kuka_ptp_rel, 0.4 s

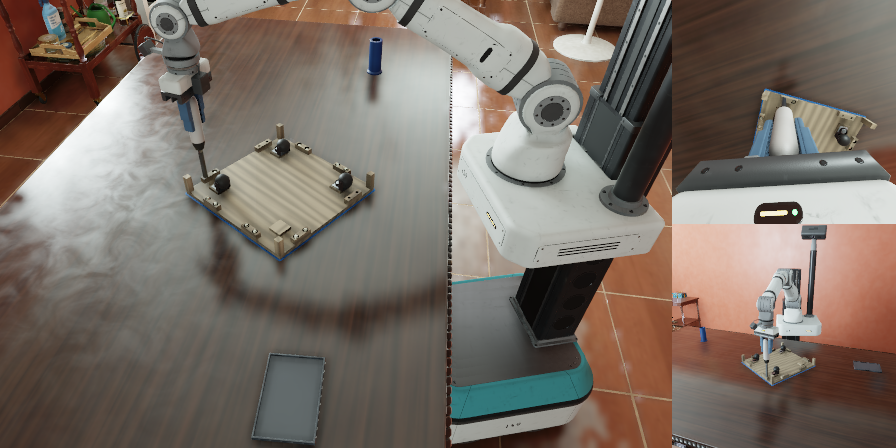R joints 14 53 55 0 71 17, 743 -175 171, 1 0 -100, -52 -85 0, 30. Torso joints 455. Base. Camera 612 829 776, -13 -72 -68, -99 17 0

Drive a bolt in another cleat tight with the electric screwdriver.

PTP_REL {A1 0.03, A2 -0.87, A3 -0.57, A4 0.00, A5 1.36, A6 -0.03}
GRIP(0.0)
